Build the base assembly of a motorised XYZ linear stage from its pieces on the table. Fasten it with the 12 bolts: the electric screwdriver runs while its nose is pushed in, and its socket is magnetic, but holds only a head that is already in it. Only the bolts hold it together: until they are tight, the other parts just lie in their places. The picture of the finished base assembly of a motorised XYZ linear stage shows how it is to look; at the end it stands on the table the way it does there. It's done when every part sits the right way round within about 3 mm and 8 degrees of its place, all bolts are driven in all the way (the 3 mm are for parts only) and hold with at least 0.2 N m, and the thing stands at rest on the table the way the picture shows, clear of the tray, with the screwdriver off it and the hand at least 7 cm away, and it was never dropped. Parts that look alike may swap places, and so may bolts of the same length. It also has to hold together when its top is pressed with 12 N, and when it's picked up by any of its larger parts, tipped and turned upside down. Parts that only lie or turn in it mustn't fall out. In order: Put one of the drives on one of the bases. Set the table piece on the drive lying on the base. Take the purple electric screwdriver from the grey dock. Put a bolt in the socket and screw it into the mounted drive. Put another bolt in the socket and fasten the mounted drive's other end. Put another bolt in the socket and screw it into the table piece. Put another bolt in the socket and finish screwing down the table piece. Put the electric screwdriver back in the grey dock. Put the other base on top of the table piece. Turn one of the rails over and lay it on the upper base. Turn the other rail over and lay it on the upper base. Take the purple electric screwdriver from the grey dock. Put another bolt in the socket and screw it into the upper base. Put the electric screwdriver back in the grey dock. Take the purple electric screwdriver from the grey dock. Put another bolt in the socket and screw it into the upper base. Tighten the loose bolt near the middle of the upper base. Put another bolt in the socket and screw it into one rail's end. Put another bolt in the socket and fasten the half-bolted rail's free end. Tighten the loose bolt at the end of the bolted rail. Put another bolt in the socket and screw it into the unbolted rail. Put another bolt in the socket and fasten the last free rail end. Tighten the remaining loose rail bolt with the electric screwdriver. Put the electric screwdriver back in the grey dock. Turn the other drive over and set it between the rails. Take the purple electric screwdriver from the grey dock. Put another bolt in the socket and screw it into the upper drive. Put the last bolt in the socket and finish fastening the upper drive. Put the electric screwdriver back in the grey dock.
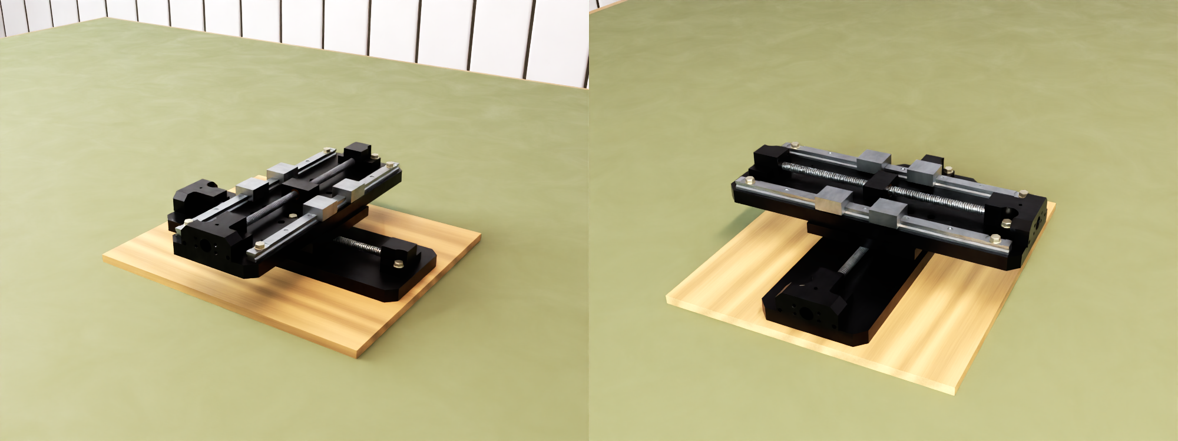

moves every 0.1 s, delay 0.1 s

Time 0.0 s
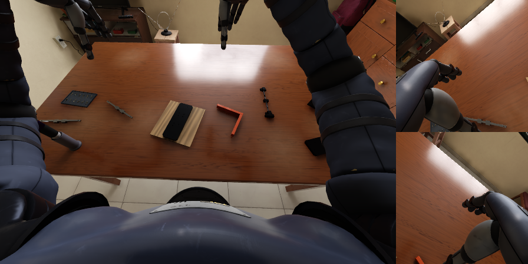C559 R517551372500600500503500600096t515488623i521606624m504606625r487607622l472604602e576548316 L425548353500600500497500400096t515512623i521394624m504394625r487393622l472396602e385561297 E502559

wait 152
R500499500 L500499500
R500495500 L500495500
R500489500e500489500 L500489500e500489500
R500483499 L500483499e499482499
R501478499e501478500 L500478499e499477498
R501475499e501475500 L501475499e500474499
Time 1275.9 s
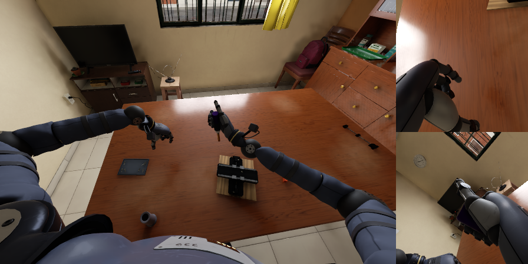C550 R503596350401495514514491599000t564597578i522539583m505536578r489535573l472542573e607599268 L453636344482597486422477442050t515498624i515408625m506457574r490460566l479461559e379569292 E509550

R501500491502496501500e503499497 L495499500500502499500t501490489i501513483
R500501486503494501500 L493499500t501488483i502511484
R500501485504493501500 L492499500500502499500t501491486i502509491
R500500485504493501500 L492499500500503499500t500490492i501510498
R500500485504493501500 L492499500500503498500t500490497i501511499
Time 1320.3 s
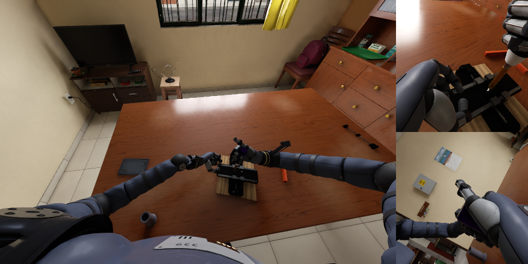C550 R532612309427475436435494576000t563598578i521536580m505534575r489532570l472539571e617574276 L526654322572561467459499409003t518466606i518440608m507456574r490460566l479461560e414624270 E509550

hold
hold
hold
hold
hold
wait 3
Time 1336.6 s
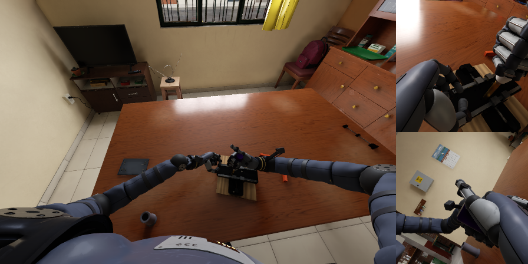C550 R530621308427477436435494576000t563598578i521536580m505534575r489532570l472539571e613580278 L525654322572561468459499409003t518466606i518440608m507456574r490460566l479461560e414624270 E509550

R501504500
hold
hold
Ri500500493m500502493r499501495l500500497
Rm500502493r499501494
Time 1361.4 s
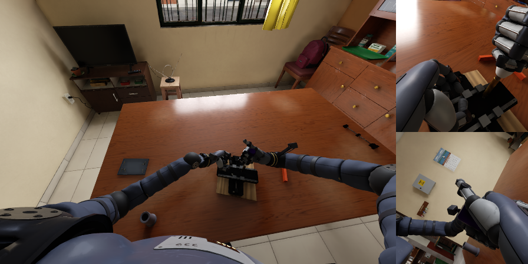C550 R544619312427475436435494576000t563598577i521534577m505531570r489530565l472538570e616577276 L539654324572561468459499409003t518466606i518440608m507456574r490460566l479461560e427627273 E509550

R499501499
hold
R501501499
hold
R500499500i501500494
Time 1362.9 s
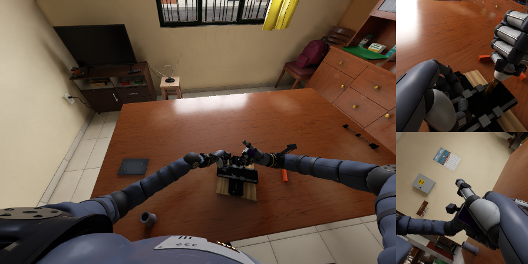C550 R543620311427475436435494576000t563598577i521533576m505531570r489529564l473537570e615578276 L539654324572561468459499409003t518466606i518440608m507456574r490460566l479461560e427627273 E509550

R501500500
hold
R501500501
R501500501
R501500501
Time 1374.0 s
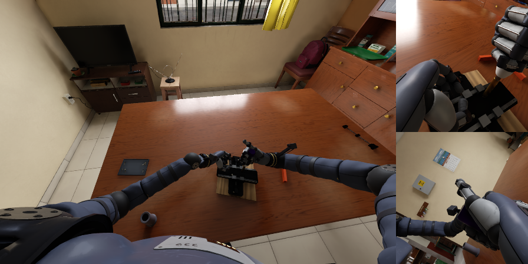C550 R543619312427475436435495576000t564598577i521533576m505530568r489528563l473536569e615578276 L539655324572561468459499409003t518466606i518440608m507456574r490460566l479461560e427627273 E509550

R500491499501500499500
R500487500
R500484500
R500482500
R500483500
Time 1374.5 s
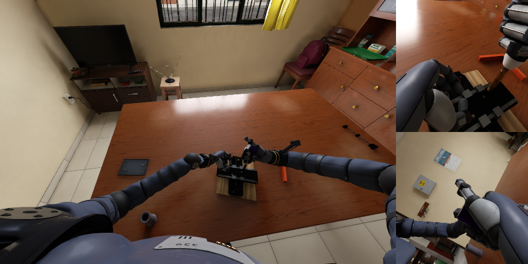C550 R544614312427475436435495576000t564598577i521533576m505530568r489528563l473536569e618574275 L539655324572561468459499409003t518466606i518440608m507456574r490460566l479461560e427627273 E509550

R499486500
R499492500
hold
R500499500
hold
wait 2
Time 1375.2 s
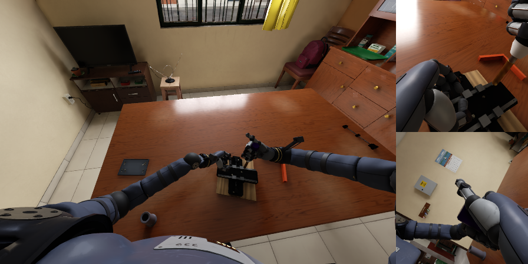C550 R543608312427475436435495576000t564598577i521533576m505530568r489528563l473536569e620571273 L539655324572561468459499409003t518466606i518440608m507456574r490460566l479461560e427627273 E509550

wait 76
L490499500501501501500
L470497501502503504500
L453496501503505506500
L447496501503506506500
L448497501503506506500
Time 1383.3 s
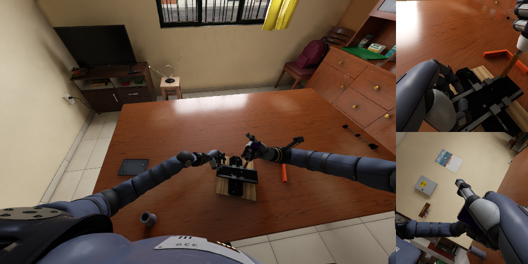C550 R543608312427475436435495576000t564598577i521533576m505530568r489528563l473536569e620571273 L527655324567566467456500410003t518466606i518440608m507456574r490460566l479461560e417623274 E509550

L449498502503506507500
L449498502503506507500
L450499502503506507500
L450499501503506506500
L450499501504506506500
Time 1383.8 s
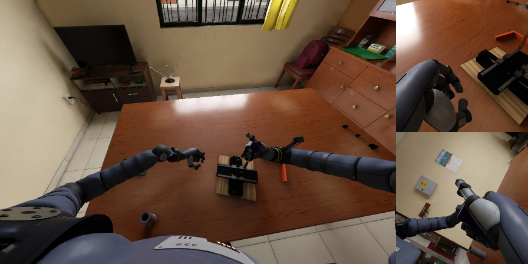C550 R543608312427475436435495576000t564598577i521533576m505530568r489528563l473536569e620571273 L502654325556575465448499415003t518466606i518440608m507456574r490460566l479461560e395610275 E509550

L450499501504506506500
L451499501504506506500
L451499501504505506500
L450500502504505507500
L449501502504506506500
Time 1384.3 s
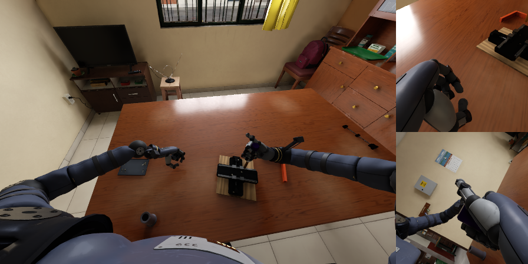C550 R543608312427475436435495576000t564598577i521533576m505530568r489528563l473536569e620571273 L472654326542584466439499421003t518466606i518440608m507456574r490460566l479461560e379595271 E509550

L449501501504506506500
L449501500504506506500
L449501500505506506500
L448503501505506506500
L449505502505506506500
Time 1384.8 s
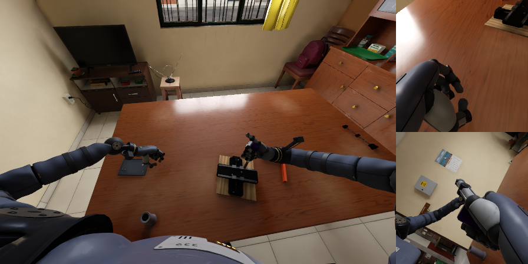C550 R543608312427475436435495576000t564598577i521533576m505530568r489528563l473536569e620571273 L444655326529591469431498428003t518466606i518440608m507456574r490460566l479461560e370581265 E509550

L449508502505505505500
L450511502505505505500
L450513501505506505500
L451514500505506505500
L453514500505505505500e497495498
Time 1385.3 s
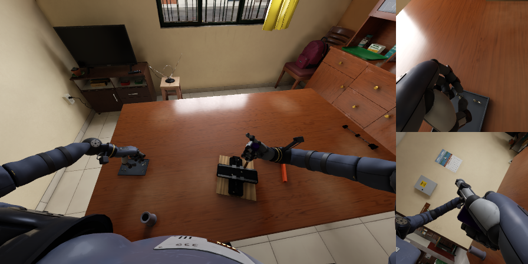C550 R543608312427475436435495576000t564598577i521533576m505530568r489528563l473536569e620571273 L417659327517596476424497435003t518466606i518440608m507456574r490460566l479461560e366573261 E509550

Re499499502 L459513500505505505500
L468509501504504504500
L479506500502503502500
L488504500501501501500
hold
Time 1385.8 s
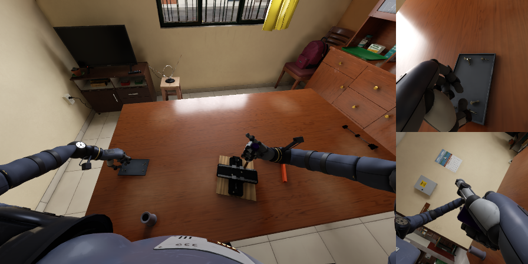C550 R543609312427475436435495576000t564598577i521533576m505530568r489528563l473536569e620571274 L397666328509598482420497440003t518466606i518440608m507456574r490460566l479461560e366573260 E509550

L499500500500500501500
hold
hold
hold
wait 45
L501502498
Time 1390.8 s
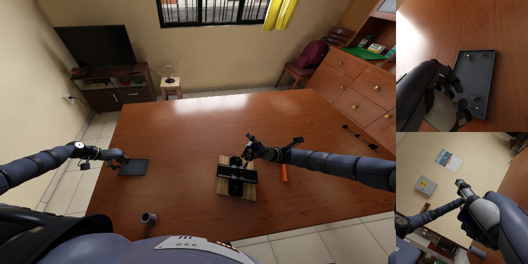C550 R543609312427475436435495576000t564598577i521533576m505530568r489528563l473536569e620571274 L396666328508598482420496441003t518466606i518440608m507456574r490460566l479461560e366573260 E509550

L503508494501500500500
L505514491
L505515493
L503512496501499501500
L501510499
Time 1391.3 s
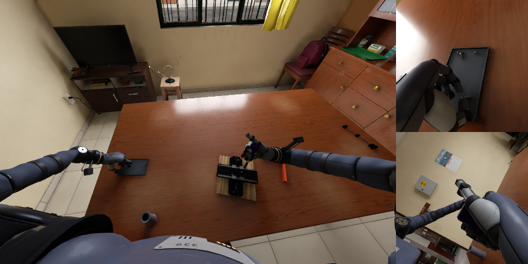C550 R543609312427475436435495576000t564598577i521533576m505530568r489528563l473536569e620571274 L397671325508598483420496440003t518466606i518440608m507456574r490460566l479461560e366575259 E509550

L501507499500500500500
L501503500
hold
hold
hold
Li499500501
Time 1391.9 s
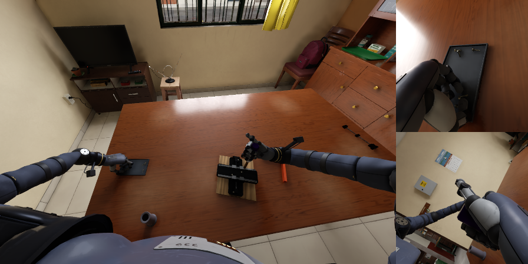C550 R543609312427475436435495576000t564598577i521533576m505530568r489528563l473536569e620571274 L398674325508598484420496440003t518466606i518440608m507456574r490460566l479461560e367578259 E509550

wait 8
L499502500
hold
hold
Lt500499500i500501500
L500502500t500497499i500503499m500500499r500500498l500500498
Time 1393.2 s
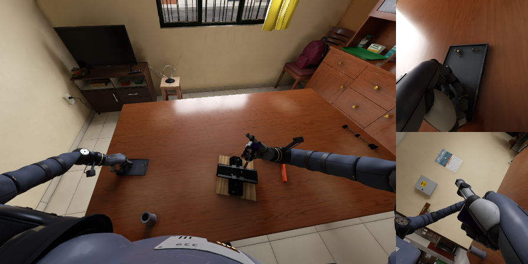C550 R543609312427475436435495576000t564598577i521533576m505530568r489528563l473536569e620571274 L397674325508598484420496440003t518466606i518440608m507456574r490460566l479461560e367578259 E509550

Lt500494498i501505498m500500497r500500497l500500497
Lt501494497i501505498r500500497l501500497
Lm500500497r500500497l501500497
L500501500i500503499m500500497r500500497
L500501500t500498500m500500497r500500497l500500498
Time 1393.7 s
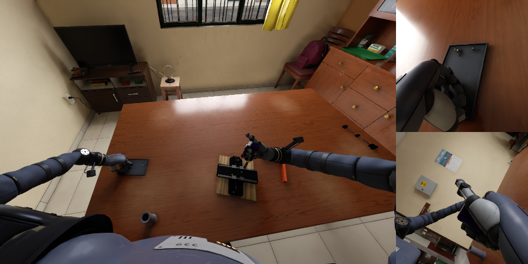C550 R543609312427475436435495576000t564598577i521533576m505530568r489528563l473536569e620571274 L398674325508598484420496440000t518460604i519446605m507456570r490460562l479461556e367578259 E509550

L500502499m500500497r500500497l500500498
Lm500500497l500500498
Li500502500m500500497r500499497l500499498
Lt500497499i501503499m500500497l500499498
Lm500500497
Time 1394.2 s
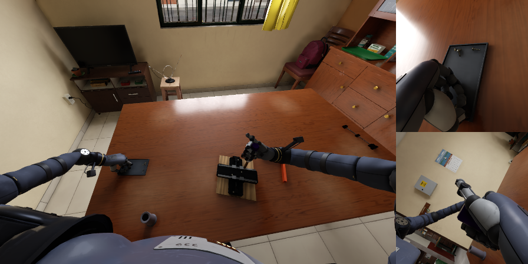C550 R543609312427475436435495576000t564598577i521533576m505530568r489528563l473536569e620571274 L398674325508598484420497440000t518460604i519446606m507456566r491460558l479460553e367578259 E509550

Lm500499498r499499499l500499499
L500502499r499499499l500499499
hold
Lr500499499
hold
Lr500498499
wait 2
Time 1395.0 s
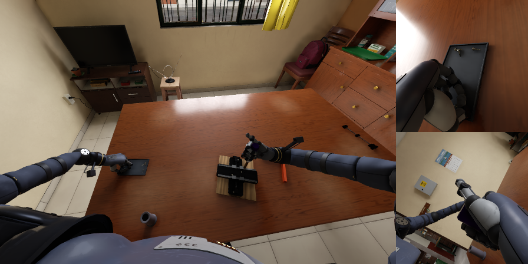C550 R543609312427475436435495576000t564598577i521533576m505530568r489528563l473536569e620571274 L397674325508598484420496440000t518460604i520446606m507455563r490458556l478458551e367578259 E509550

Lt500496499
hold
hold
Le509534477
hold
L497500496t500496498i500504499
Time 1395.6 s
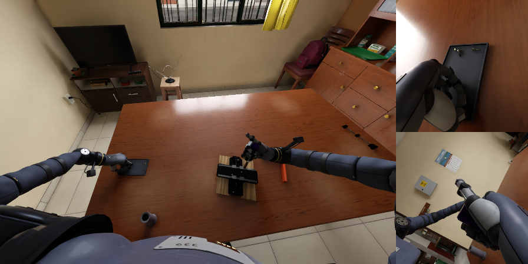C550 R543608312427475436435495576000t564598577i521533576m505530568r489528563l473536569e620570274 L398674326508598484420497441000t518459605i520446606m507455563r490457556l478458551e368582257 E509550

L498497498
L500492500
L501489500i501505498
L501490500t501495498
L500493500
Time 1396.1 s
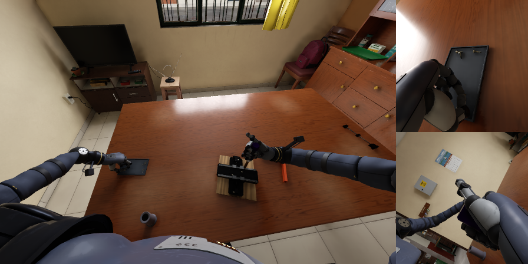C550 R543608312427475436435495576000t564598577i521533576m505530568r489528563l473536569e620570273 L398671325508598484420496440000t518459605i519446607m507455563r490457556l478458551e368583253 E509550

hold
hold
hold
hold
hold
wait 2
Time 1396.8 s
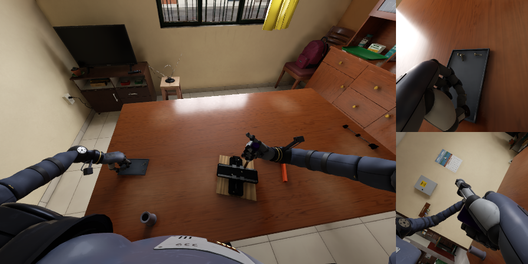C550 R543608312427475436435495576000t564598577i521533576m505530568r489528563l473536569e620570273 L398669325508598484420496440000t518459605i520447607m507455563r490457556l478458551e367582253 E509550

L501500500500505500500
L502500501500510500500
L502500501500513500500
L502500501500513500500
L502500501500513500500
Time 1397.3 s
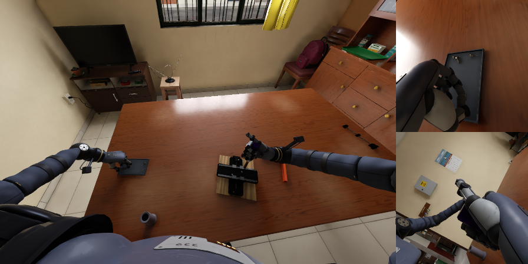C550 R543608312427475436435495576000t564598577i521533576m505530568r489528563l473536569e620570273 L399669325505598483412496453000t518459605i520447607m507455563r490457556l478458551e369584255 E509550

L503500501500513499500
L503500501500514499500
L503500501500514500500
L503500501500513500500
L503500501500513500500
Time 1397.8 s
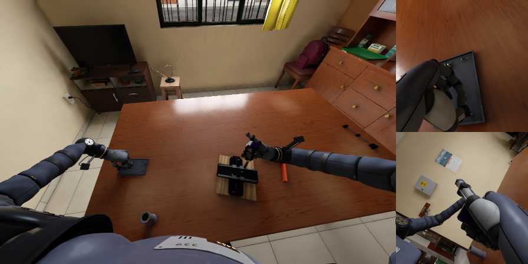C550 R543608312427475436435495576000t564598577i521533576m505530568r489528563l473536569e620570273 L400669326501598482403497476000t518459605i520447607m507455563r490457556l478458551e372589260 E509550

L503500501500513500500
L503500502500513500500
L503500502500514500500
L503499502499514500500
L502499501499513500500
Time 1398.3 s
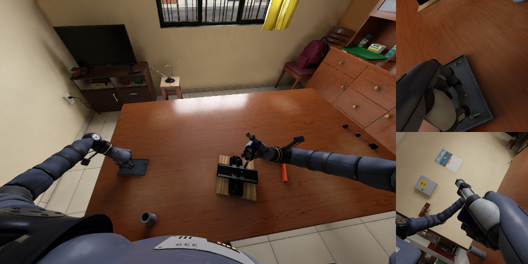C550 R543608312427475436435495576000t564598577i521533576m505530568r489528563l473536569e620570273 L401669327497598482400497501000t518459605i520447607m507455563r490457556l478458551e376592266 E509550

L503500501500513500500
L503500501500513500500
L503500501500514500500
L503500500500514500500
L503500500500513500500
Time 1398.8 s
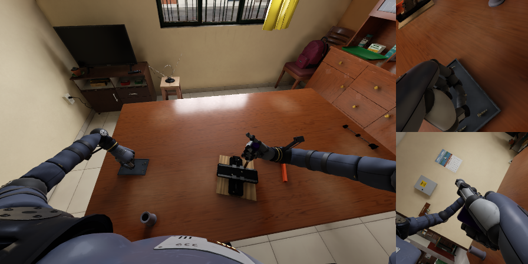C550 R543608312427475436435495576000t564598577i521533576m505530568r489528563l473536569e620570273 L403669327493598483403498526000t518459605i520447607m507455563r490457556l478458551e379595272 E509550

L503499501499513500500
L503500501499513500500
L503503501500512499500
L502506501500510500500
L501505501500506500500
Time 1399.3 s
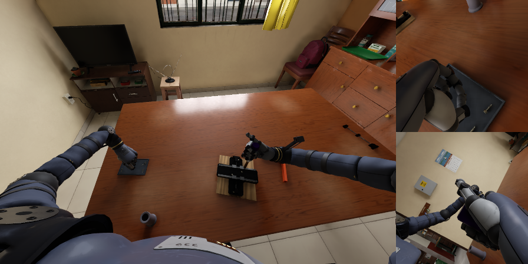C550 R543608312427475436435495576000t564598577i521533576m505530568r489528563l473536569e620570273 L404670328490598485412499547000t518459605i520447607m507455563r490457556l478458551e383596278 E509550

L500502500
hold
hold
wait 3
L500502499t501496498
L500504499
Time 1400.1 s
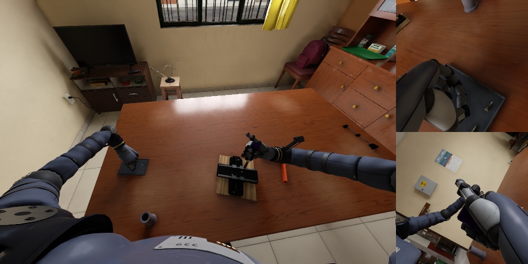C550 R543608312427475436435495576000t564598577i521533576m505530568r489528563l473536569e620570273 L404671328489598485414498550000t518459605i520447607m507455563r490457556l478458551e384597279 E509550

L500505500
L500504500
L500502500
Lt500497499i500503498
Lt500499500i500501500
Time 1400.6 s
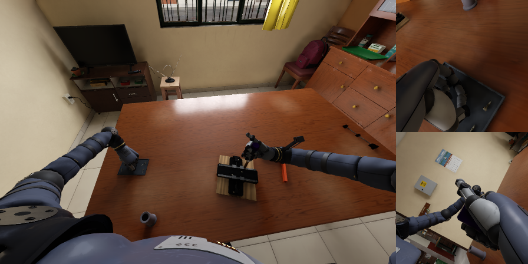C550 R543608312427475436435495576000t564598577i521533576m505530568r489528563l473536569e620570273 L404673328490598485414498550000t518459605i520447607m507455563r490457556l478458551e385598279 E509550

Lt500501500i500499500
Lt500503500i500497500
hold
Li500497500m500501503r500501502l500501501
Lt500502500m500500506r500504504l501503503
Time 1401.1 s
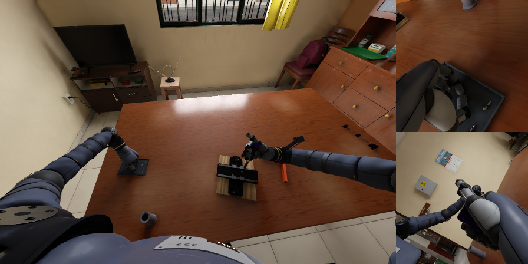C550 R543608312427475436435495576000t564598577i521533576m505530568r489528563l473536569e620570273 L404673328489598485414498550000t518461606i519444607m507455563r490457556l478458551e385598279 E509550

Lm500500506l500502505
Lt500504501i499497501m500500506r500501506
Lm499501505l500500503
hold
Li499498500r500500502l501500502
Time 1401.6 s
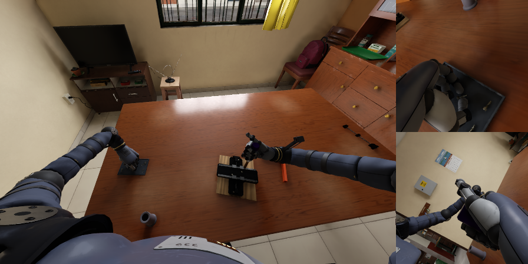C550 R543608312427475436435495576000t564598577i521533576m505530568r489528563l473536569e620570273 L404673328489598485414498550002t518465606i519441608m506457572r490460563l478461557e385598279 E509550

Lr500500502
Ll500500502
L500498500
L501493501t499500500
L502488503
L504484506m500500501
L505485507r500500501
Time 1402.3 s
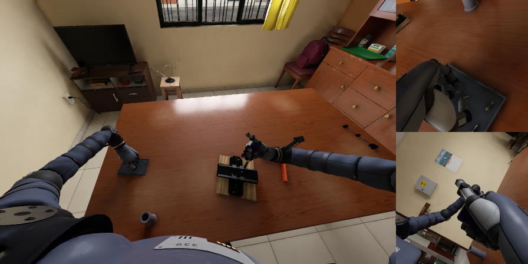C550 R543608312427475436435495576000t564598577i521533576m505530568r489528563l473536569e620570273 L405670329489598485414498550003t517466606i518439608m506457573r490459565l478461559e384597279 E509550

L504490505
L502495502
hold
L500499500i500501500
hold
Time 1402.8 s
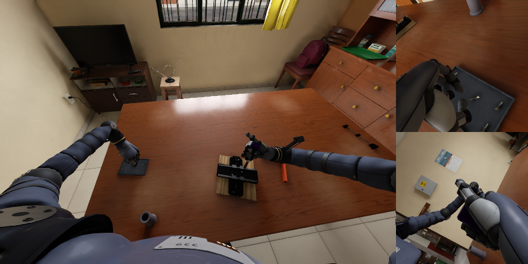C550 R543608312427475436435495576000t564598577i521533576m505530568r489528563l473536569e620570273 L406666331489598485414498550003t517466606i518439608m506457574r490459566l478461559e384596280 E509550

hold
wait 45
L495499504500491500500
L488498509500479500500
L484497512500472500500
L485497512500470500500e490494491
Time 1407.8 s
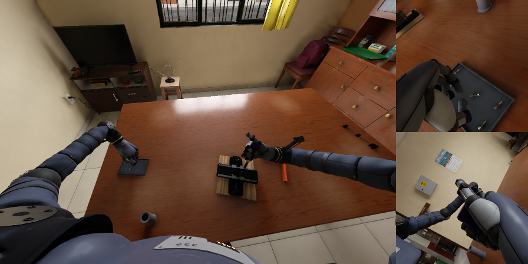C550 R543608312427475436435495576000t564598577i521533576m505530568r489528563l473536569e620570273 L405665332491598484409498542003t517466606i518440608m506457574r490459566l478461559e383595280 E509550

L486497511500470500500
L487497510501470500500
L489498509501470499500
L489498507500470499500
L490498505500470500500
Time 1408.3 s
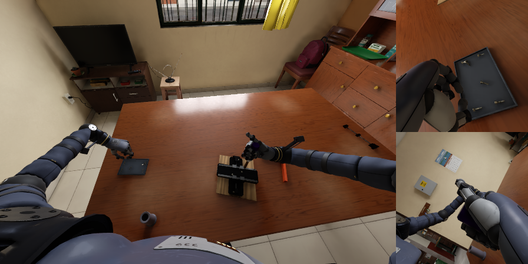C550 R543608312427475436435495576000t564598577i521533576m505530568r489528563l473536569e620570273 L397664339502598482402499482003t517466606i518440608m506457574r490459566l478461559e378593273 E509550

L491498504501470500500
L494499502501470500500
L495500501500470500500
L497500499500470500500e486482478
L498500498501471500500
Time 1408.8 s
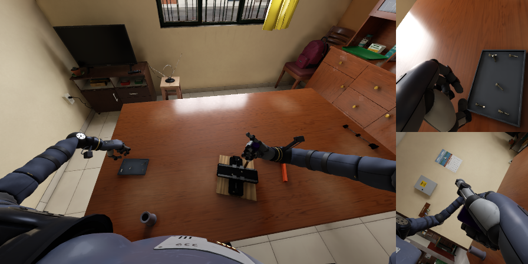C550 R543608312427475436435495576000t564598577i521533576m505530568r489528563l473536569e620570273 L394663341511598485423499437003t517466606i518440608m506457574r490459566l478461559e372588260 E509550

L498499496501470500500
L499500495500470500500
L501500495500475500500
L502500495501481500500
L501500496501484500500
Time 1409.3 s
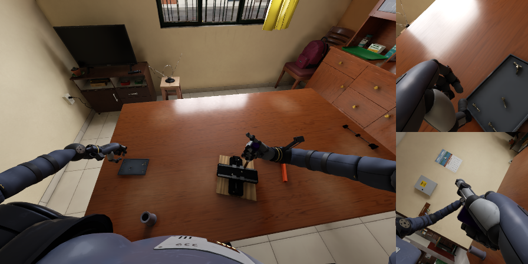C550 R543608312427475436435495576000t564598577i521533576m505530568r489528563l473536569e620570274 L393663339517598493470499404003t517466606i518440608m506457574r490459566l478461559e365574253 E509550

L501501496500485500500e497485503
L504501495500485499500e499502491
L505501493500484499500
L503500493500483500500
L501500493500481500500
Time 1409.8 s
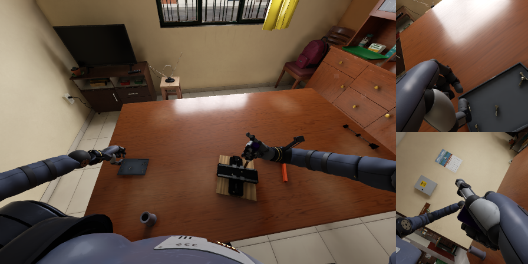C550 R543608312427475436435495576000t564598577i521533576m505530568r489528563l473536569e620570273 L395663336519598499498499400003t517466606i518440608m506457574r490459566l478461559e364571250 E509550

L503502490500476500500
L506502487501472501500e537564453
L509502484501470501500
L511502483500470500500
L511503485500473500500
